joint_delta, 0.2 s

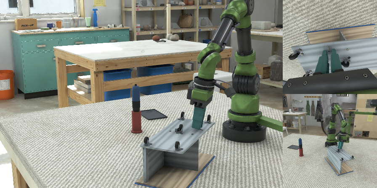R joints -30 12 -1 113 -28 64 68, 337 144 145, 9 -12 -99, 78 62 0, 12. Camera 1086 1149 540, -46 -85 -23, -88 48 -2

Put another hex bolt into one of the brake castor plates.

R591522505466661558320500
